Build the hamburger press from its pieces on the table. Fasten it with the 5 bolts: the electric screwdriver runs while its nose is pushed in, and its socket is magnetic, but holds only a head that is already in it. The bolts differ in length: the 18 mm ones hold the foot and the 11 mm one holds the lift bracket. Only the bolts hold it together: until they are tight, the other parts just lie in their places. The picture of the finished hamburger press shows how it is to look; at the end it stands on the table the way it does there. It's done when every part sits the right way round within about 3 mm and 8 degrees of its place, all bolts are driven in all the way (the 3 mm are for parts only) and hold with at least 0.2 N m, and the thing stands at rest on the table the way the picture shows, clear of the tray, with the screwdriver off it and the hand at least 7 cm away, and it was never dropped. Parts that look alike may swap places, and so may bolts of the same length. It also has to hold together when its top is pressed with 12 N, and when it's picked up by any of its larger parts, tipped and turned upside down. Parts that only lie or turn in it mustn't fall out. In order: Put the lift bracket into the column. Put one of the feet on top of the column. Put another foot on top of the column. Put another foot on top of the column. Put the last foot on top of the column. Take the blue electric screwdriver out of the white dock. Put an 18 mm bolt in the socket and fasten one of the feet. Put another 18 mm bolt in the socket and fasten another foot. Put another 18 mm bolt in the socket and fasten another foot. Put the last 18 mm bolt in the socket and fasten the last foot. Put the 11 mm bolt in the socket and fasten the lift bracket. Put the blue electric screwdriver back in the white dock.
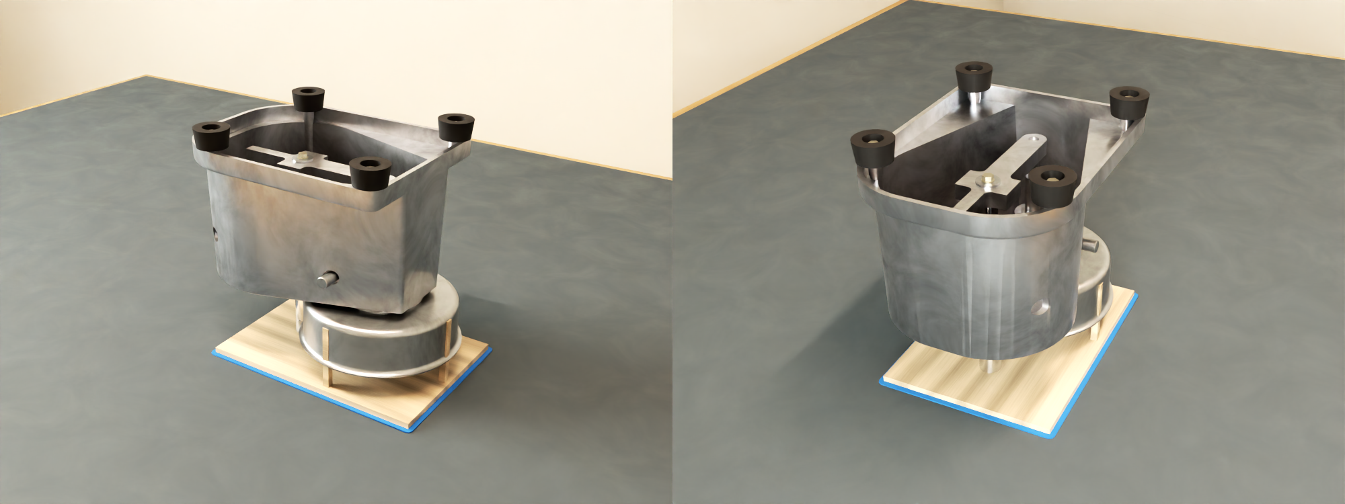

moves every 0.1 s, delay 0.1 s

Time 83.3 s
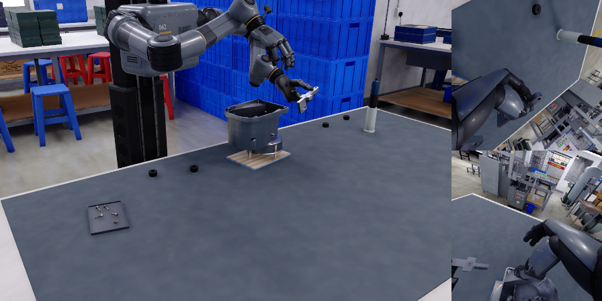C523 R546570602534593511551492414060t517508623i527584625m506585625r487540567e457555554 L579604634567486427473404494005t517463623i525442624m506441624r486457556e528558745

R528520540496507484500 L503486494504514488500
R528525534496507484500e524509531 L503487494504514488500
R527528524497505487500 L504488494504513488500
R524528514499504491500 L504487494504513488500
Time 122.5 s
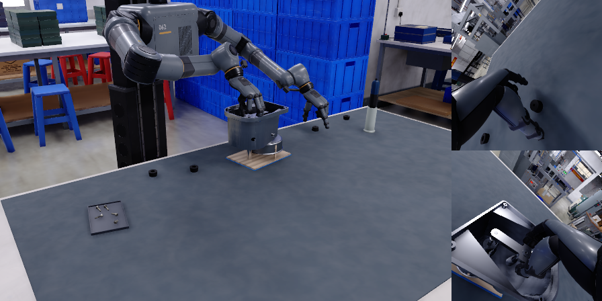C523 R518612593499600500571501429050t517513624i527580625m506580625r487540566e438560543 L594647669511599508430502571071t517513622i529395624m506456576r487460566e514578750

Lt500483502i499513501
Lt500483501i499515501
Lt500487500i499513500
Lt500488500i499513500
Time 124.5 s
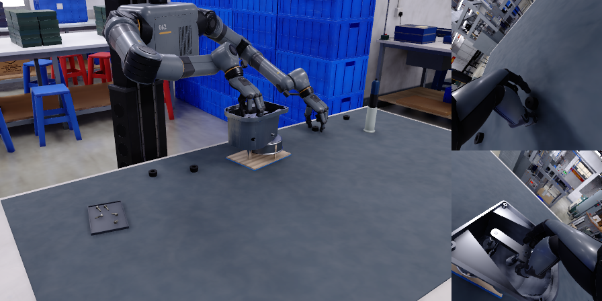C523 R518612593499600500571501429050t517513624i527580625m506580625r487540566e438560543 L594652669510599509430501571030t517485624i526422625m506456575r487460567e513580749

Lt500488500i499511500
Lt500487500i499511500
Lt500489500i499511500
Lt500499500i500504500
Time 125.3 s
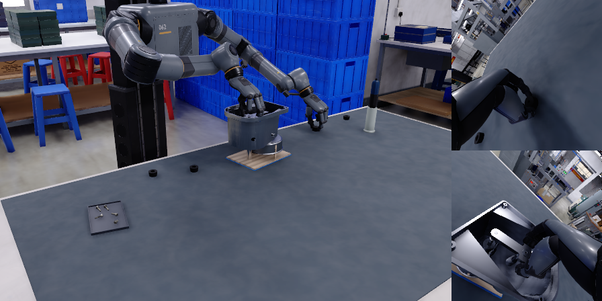C523 R518612593499600500571501429050t517513624i527580625m506580625r487540566e438560543 L594652669510599509430501571011t516472623i525435624m506456572r487460564e513580749

Lt502488497i499511497m500500497r500500497
Lm500500497r500500497
Li499512497m500500497r500500497
Lm500500497r500500497
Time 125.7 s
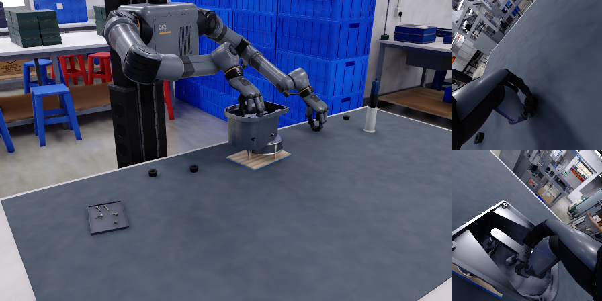C523 R518612593499600500571501429050t517513624i527580625m506580625r487540566e438560543 L594652669510599509430501571010t516471623i525435624m506456569r487460561e513580749

Lm500500497
Lm500500497r500499498
Lt503488497m500500497
Lr500499499
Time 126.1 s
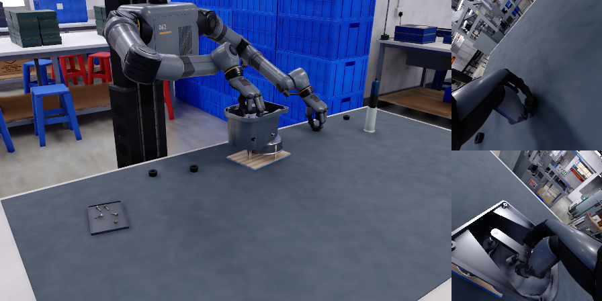C523 R518612593499600500571501429050t517513624i527580625m506580625r487540566e438560543 L594652669510599509430501571010t516472623i525435625m506456565r487459558e513580749

Lr500499499
Lm500499499r500499499
Lr500499499
hold
Lt504488497
hold
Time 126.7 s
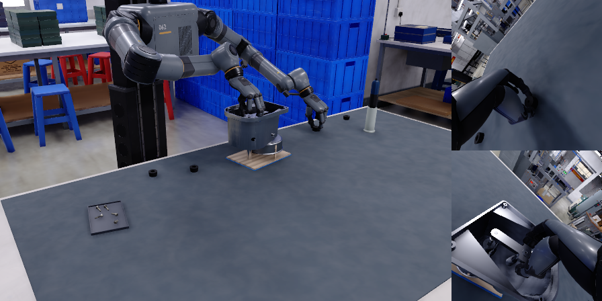C523 R518612593499600500571501429050t517513624i527580625m506580625r487540566e438560543 L594652669510599509430501571011t516472623i525435625m506455563r486457556e513580749

hold
hold
Lt502488497
hold
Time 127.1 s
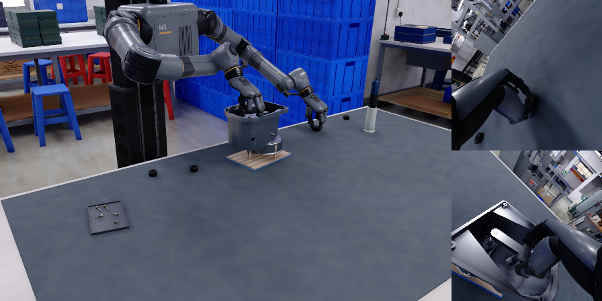C523 R518612593499600500571501429050t517513624i527580625m506580625r487540566e438560543 L594652669510599509430501571011t517472623i525435625m506455563r486457556e513580749

hold
Li499512496
hold
hold
hold
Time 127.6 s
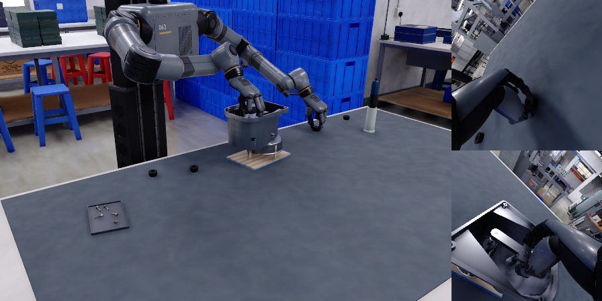C523 R518612593499600500571501429050t517513624i527580625m506580625r487540566e438560543 L594652669510599509430501571011t517472623i525435624m506455563r486457556e513580749

hold
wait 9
R500496500 L500497500
R500486500 L500487500
R500477500t500501500m500499500 L499478500497501499500
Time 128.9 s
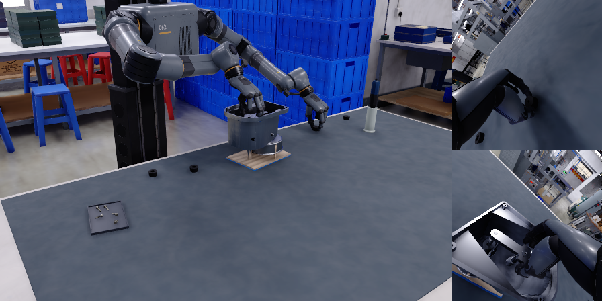C523 R518609593499600500571501429050t517514624i527579625m506580625r487540566e438559543 L594650669510599509430501571011t517472623i525435624m506455563r486457556e514579750

R500471500501499500500 L498475500492501499500
R502468499503499500500e499484496 L497476499488500499500
R508469500509499499500 L497479498484501499500e490488513
R515472502514498499500 L496483497482501499500
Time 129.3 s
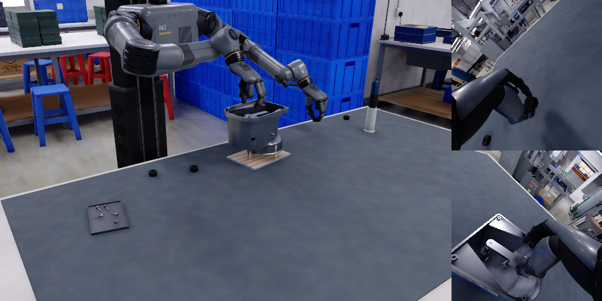C523 R519596593500600507572505430049t517514624i527579625m506579625r487540566e437554542 L593639668512599491431515571011t517472623i525435624m506455563r486457556e510573755

R521477502517497500500 L496484496482500498500
R526482504518496500500 L494485495482500498500
R530486507518496499500 L494485494482501499500
R533488508518497499500 L494486494482501499500t503488497i499512496
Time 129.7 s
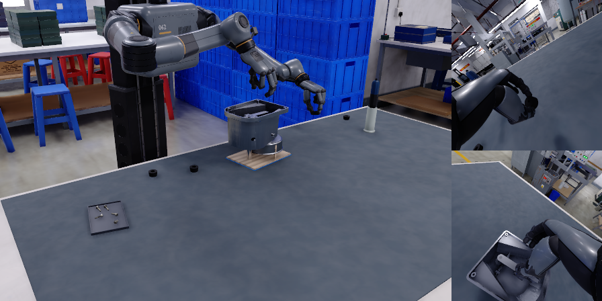C523 R529588595499596529575520437049t517514624i527579625m506579625r487540566e437553542 L591632665514594468432533566011t517472623i525435624m506455563r486457556e506572758

R535491509518497499500 L493487493482501498500
R536494511518497499500 L492488492482501498500
R537497513518497499500 L492488491482501499500
R537499514518497499500 L492488490481501499500
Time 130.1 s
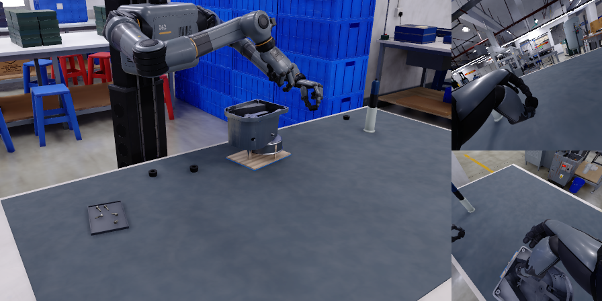C523 R546584601497582557578538450049t517514624i527579625m506579625r487540566e447557547 L588624661516579441434553553011t517472623i525435624m506455563r486457556e504568761

R535502516517497498500 L492489489481501498500
R532504518517497498500 L491489489482501498500
R528506519518497499500 L490489488482501498500
R524508520518498499500 L489489488482501499500
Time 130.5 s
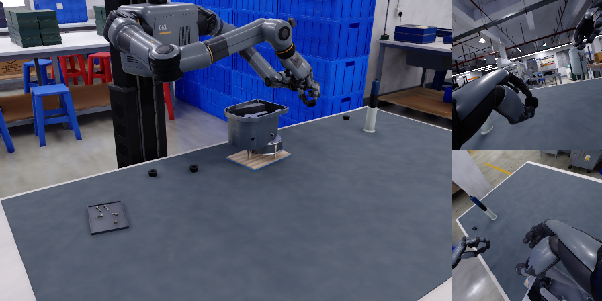C523 R561585609494563577581548467049t517514624i527579625m506579625r487540566e456563556 L584617656517559421436568537011t517472623i525435624m506455563r486457556e504570760

R520510521517498499500 L490489488482501499500
R514512521514498499500e510511516 L490489487482501498500
R507511520509499499500 L490489487482501498500
R502510516504499500500 L490489487481501499500
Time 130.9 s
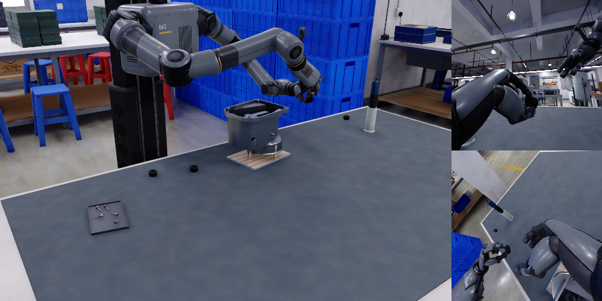C523 R567589618492546588583553480049t517514624i527579625m506579625r487540566e461568563 L579611651517534408438577517011t517472623i525435624m506455563r486457556e503578757

R500505508 L489490486482501498500
L490490486482501498500
L490489486482501499500
L490489486482501499500
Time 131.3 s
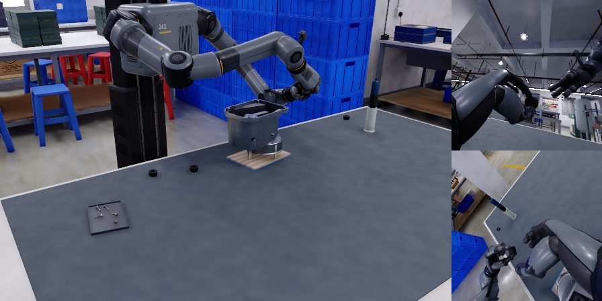C523 R567590620492545589582553481049t517514624i527579625m506579625r487540566e461568564 L575605645516507402440580496011t517472623i525435624m506455563r486457556e503587751

L491489486482500498500
L491489486482500498500
L491489486483501499500
L491488486485501499500
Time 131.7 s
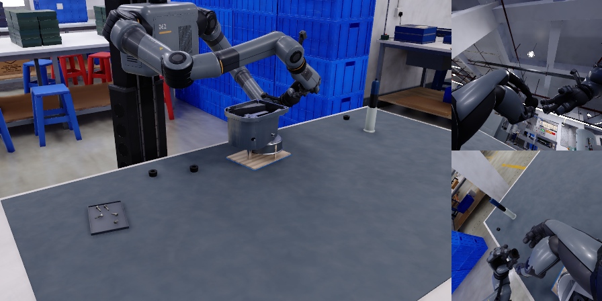C523 R567590620492545589582553481049t517514624i527579625m506579625r487540566e461568564 L571600640515480403442577475011t517472623i525435624m506455563r486457556e502597742

L492487487490501499500
L493488490495501499500
L496493495
hold
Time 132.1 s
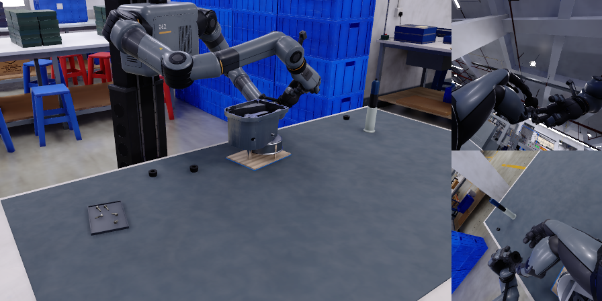C523 R567590620492545589582553481049t517514624i527579625m506579625r487540566e461568564 L568595636514470406442575468011t517472623i525435624m506455563r486457556e502600738

Lt503489498
hold
hold
Lt503488497
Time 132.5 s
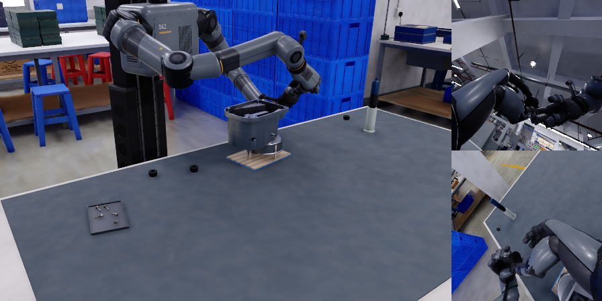C523 R567590620492545589582553481049t517514624i527579625m506579625r487540566e461568564 L568595636514470406442575468011t517473623i525436624m506455563r486457556e502600738

Rt500499500i500501500m500499499
Rt500493501i501508502m500487493
Rt500483501i502518501m500471477
Rt500477499i502522499m500468460 Lt502488497
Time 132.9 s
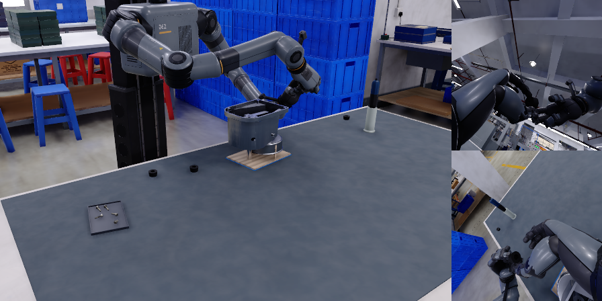C523 R567590620492545589582553481053t517507625i527589626m506564616r487540566e461568564 L568595636514470406442575468011t518473623i525435624m506455563r486457556e502600738

Rt501481497i502517497m500480464
Ri501508498m500493478
Rm500499490
Rm500499494
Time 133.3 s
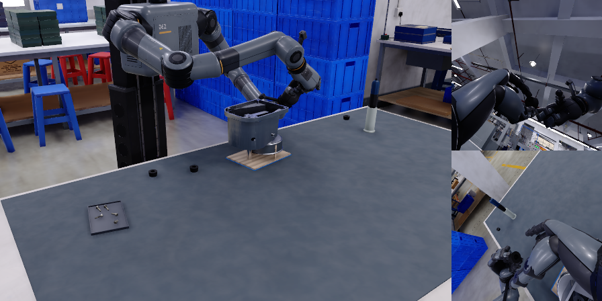C523 R567590620492545589582553481070t517488622i529605624m506544579r487540566e461568564 L568595636514470405442575468011t517473623i525435624m506455563r486457556e502600738

Rm500500496
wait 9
Lt502488497
hold
hold
